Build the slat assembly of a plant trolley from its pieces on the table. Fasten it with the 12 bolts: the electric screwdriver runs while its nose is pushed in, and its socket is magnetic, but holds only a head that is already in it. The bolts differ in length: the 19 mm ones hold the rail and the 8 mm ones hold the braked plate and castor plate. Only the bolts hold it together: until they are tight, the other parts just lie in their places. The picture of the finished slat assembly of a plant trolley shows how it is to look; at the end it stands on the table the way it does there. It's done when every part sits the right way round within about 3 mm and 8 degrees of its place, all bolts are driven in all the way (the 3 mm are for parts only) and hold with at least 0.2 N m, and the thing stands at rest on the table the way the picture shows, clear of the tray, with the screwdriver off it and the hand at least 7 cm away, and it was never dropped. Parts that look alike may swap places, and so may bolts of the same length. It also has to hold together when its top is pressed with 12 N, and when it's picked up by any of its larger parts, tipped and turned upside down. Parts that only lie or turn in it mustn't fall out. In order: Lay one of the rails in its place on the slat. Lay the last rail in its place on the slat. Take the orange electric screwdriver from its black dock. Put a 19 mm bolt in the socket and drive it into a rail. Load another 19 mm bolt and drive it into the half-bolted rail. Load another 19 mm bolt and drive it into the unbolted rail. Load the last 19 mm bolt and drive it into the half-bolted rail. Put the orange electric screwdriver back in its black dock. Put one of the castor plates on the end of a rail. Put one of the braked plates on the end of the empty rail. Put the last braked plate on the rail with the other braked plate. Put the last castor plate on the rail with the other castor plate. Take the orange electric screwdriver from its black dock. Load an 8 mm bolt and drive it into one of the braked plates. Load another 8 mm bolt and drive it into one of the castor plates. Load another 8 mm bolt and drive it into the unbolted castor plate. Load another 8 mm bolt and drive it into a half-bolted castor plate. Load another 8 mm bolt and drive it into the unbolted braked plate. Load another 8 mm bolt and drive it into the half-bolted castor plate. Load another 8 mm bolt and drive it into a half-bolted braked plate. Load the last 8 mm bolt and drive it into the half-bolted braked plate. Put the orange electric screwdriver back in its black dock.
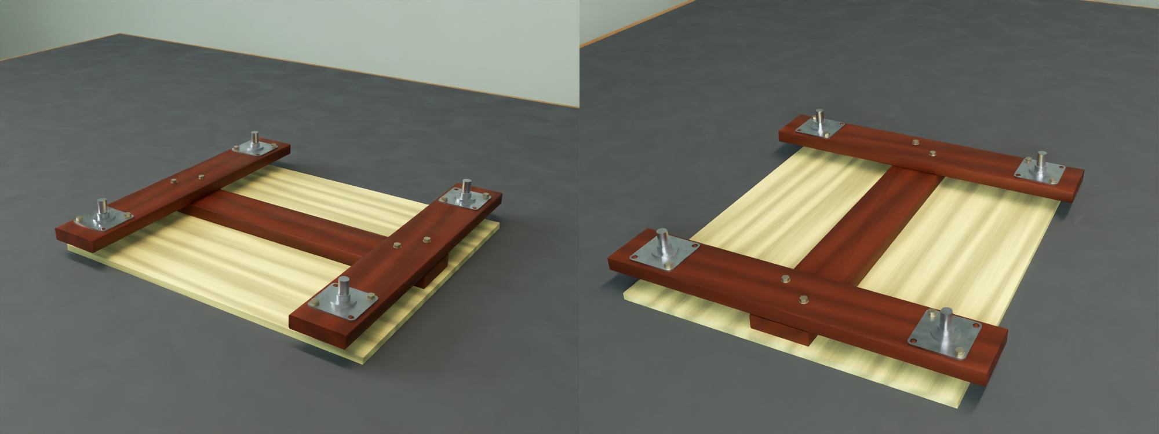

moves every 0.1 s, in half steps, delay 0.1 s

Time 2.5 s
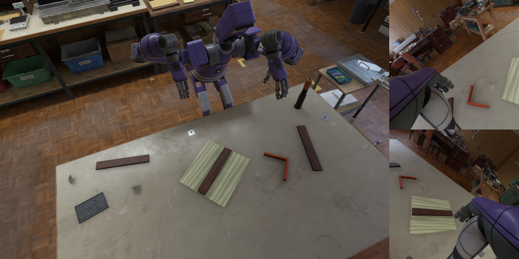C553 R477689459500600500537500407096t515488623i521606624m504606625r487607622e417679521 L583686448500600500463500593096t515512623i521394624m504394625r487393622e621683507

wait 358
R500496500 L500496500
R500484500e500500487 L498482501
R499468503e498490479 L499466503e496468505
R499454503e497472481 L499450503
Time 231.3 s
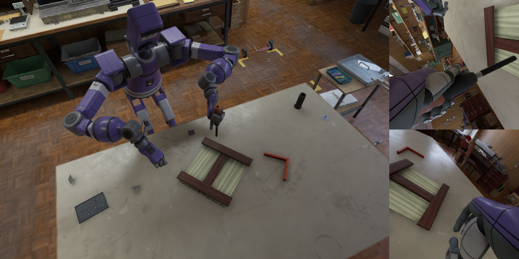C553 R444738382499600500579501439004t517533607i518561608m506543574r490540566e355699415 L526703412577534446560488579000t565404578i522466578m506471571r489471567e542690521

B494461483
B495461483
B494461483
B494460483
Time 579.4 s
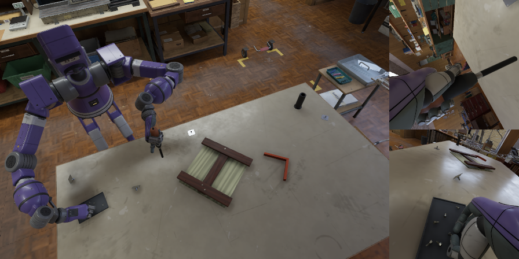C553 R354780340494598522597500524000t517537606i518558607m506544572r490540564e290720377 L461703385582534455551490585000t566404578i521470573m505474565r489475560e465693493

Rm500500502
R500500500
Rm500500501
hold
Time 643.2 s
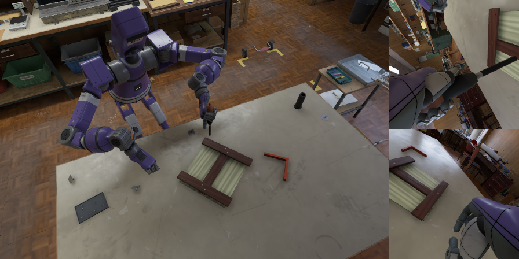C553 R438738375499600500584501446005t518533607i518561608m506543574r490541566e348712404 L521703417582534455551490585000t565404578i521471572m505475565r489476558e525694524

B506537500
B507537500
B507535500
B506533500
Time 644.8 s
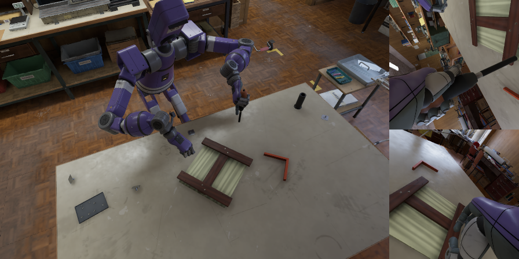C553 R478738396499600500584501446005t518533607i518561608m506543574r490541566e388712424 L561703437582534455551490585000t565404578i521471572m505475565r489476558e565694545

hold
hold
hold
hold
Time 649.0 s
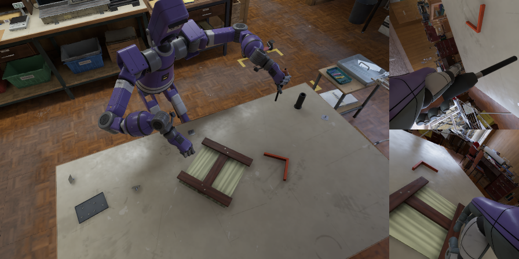C553 R478738396499600500584501446005t518533607i518561608m506543574r490541566e388711425 L623708486594534503500490599000t565404578i521471572m505475565r489476558e561690580

L580506562500480500500
L580506557501480502500
L581506559501480502500
L582504561500480500500
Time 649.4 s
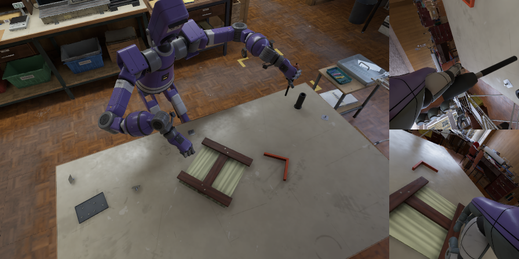C553 R478738396499600500584501446005t518533607i518561608m506543574r490541566e388711425 L641709500592534517485489598000t565404578i521471572m505475565r489476558e560690581

L577502561500480500500
L572502559500480500500e505496488
L562504549500484500500
L549502537500488500500
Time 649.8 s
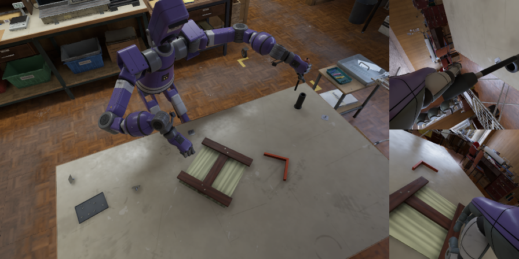C553 R478738396499600500584501446005t518533607i518561608m506543574r490541566e388711424 L657711513589534531471489595000t565404578i521471572m505475565r489476558e561690579

L537506528498490501500
L525508518
L511510508500498500500
L504510503
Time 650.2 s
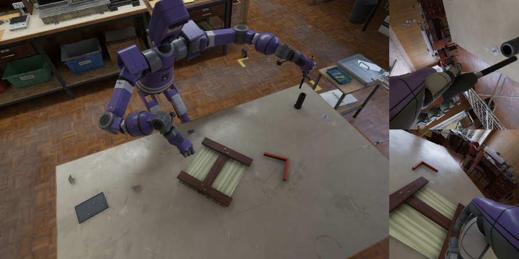C553 R478738396499600500584501446005t518533607i518561608m506543574r490541566e388712424 L664712519587534536466490593000t565404578i521471572m505475565r489476558e562691576

hold
hold
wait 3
L497498499498500501500
hold
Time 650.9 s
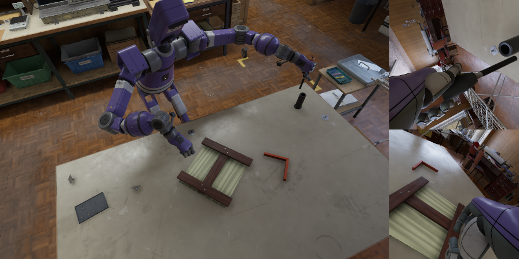C553 R478738396499600500584501446005t518533607i518561608m506543574r490541566e388712424 L665713519587534536465490593000t565404578i521471572m505475565r489476558e562691576

hold
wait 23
L503500494
L508500485
L514500475
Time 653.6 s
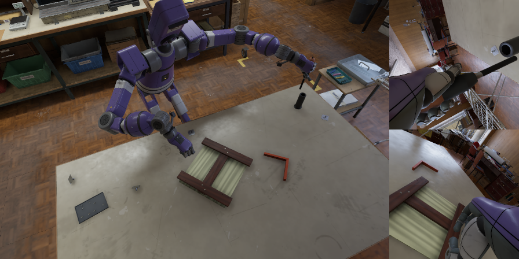C553 R478738396499600500584501446005t518533607i518561608m506543574r490541566e388712424 L665713519587534536465490593000t565404578i521471572m505475565r489476558e562691575

L516500467
L517504464
L517508464500500500500
L512524476
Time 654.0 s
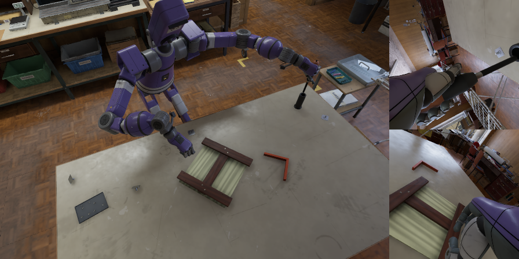C553 R478738396499600500584501446005t518533607i518561608m506543574r490541566e388712424 L669714511587534536465490593000t565404578i521471572m505475565r489476558e564693567

L503544489
L500556500
L498558501
L500578500
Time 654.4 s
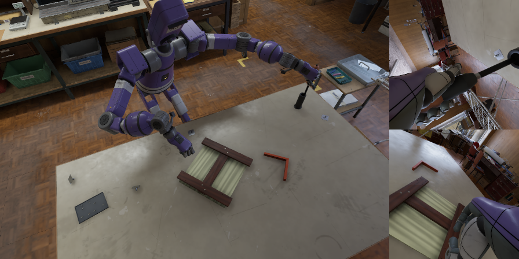C553 R478738396499600500584501446005t518533607i518561608m506543574r490541566e388712424 L670719509587534536465491593000t565404578i521471571m505475564r489476557e564696563

L506566499
L500550500
L497540499
L500530500
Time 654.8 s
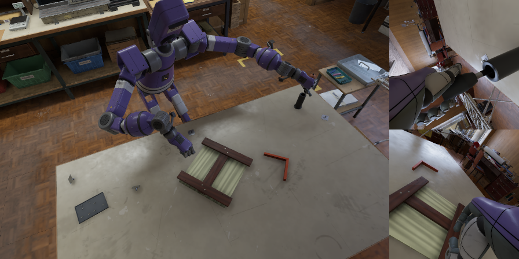C553 R478738396499600500584501446005t518533607i518561608m506543574r490541566e388712424 L670736509587534536465490593000t565404578i521471572m505475565r489476558e564701561

L499520498
L497510499
hold
hold
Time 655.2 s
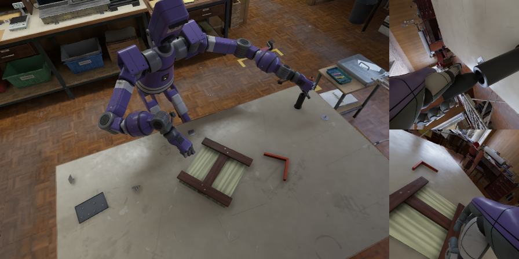C553 R478738396499600500584501446005t518533607i518561608m506543574r490541566e388712424 L670740509587534536465490593000t565404578i521471572m505475565r489476558e563704559

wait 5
L500500500
L498502501
L498504501
L498504501
L500504500
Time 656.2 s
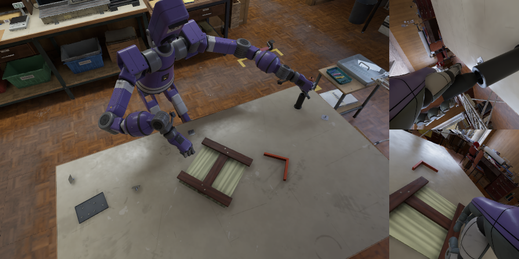C553 R478738396499600500584501446005t518533607i518561608m506543574r490541566e388712424 L670740509587534536465490593000t565404578i521471572m505475565r489476558e563704559

L500506500
L498508501
L500498500
L500498500
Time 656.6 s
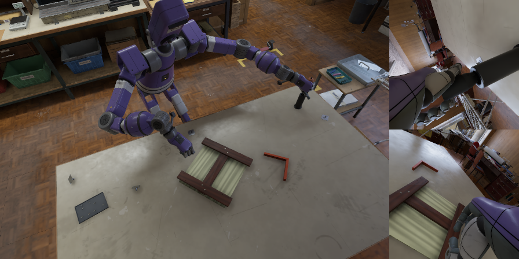C553 R478738396499600500584501446005t518533607i518561608m506543574r490541566e388712424 L670741509587534536465490593000t565404578i521471572m505475565r489476558e563704559

hold
hold
hold
hold
hold
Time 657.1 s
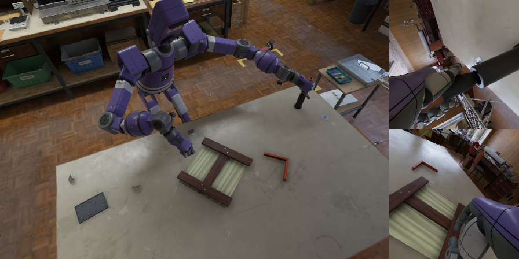C553 R478738396499600500584501446005t518533607i518561608m506543574r490541566e388712424 L670741509587534536465490593000t565404578i521471572m505475565r489476558e563704559

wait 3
L499496498
L499492498
L500492496
L503496496
L503498496
